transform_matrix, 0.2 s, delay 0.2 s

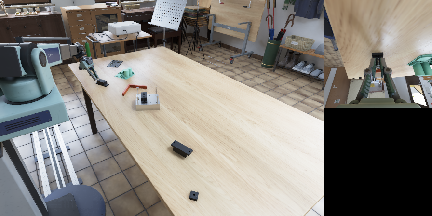R 442 526 800, 28 -55 -79, 90 44 0, 11. Base. Camera 94 -851 1428, 46 70 -55, 84 -55 1
matrix: -0.349 0.896 0.275 0.442 0.708 0.445 -0.548 0.526 -0.614 0.003 -0.790 0.800; gripper: 0.011
base: 0.000 0.000 0.000

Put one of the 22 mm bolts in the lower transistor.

matrix: -0.345 0.899 0.271 0.442 0.711 0.438 -0.550 0.524 -0.613 0.003 -0.790 0.788; gripper: 0.008
